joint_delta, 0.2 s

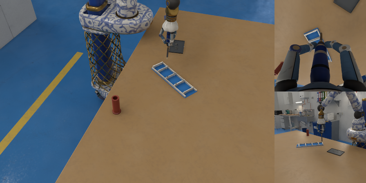R joints 25 27 -12 109 5 44 -40, 419 -251 169, -1 -3 -100, 100 2 -1, 20, tips 0 -18 145, 19 11 145, -13 8 145. Torso joints 540. Base. Camera 678 -1537 1056, -24 67 -71, 94 33 -1

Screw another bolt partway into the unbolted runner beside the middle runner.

R545527500457506511452497t499529482i467477474m531481474 B500500500
